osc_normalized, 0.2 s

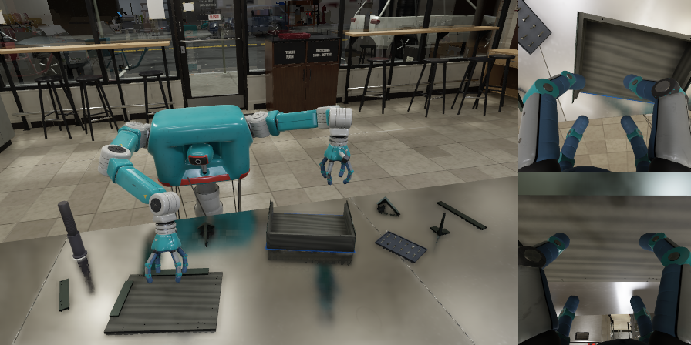R 681 -141 75, 40 -7 -91, 76 58 29, 100, tips 0 -57 123, 56 0 123, 0 56 123, -56 0 123. L 517 447 244, 3 -1 -100, 63 -78 3, 60, tips 0 36 123, 37 0 123, 0 -37 123, -37 0 123. Base. Camera 1491 4 793, -88 16 -45, 19 98 -3

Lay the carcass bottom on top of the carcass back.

[0.006, -0.001, -0.109, 0.000, 0.000, 0.000, -0.58, 0.000, 0.000, 0.000, 0.000, 0.000, 0.000, 0.000, 0.000, 0.000, 0.000, 0.000, 0.000, 0.000, 0.000, 0.000, 0.000, 0.000, 0.000, 0.04, 0.000, 0.000, 0.000, 0.000, 0.000, 0.000, 0.000, 0.000, 0.000, 0.000, 0.000, 0.000, 0.000, 0.000, 0.000]
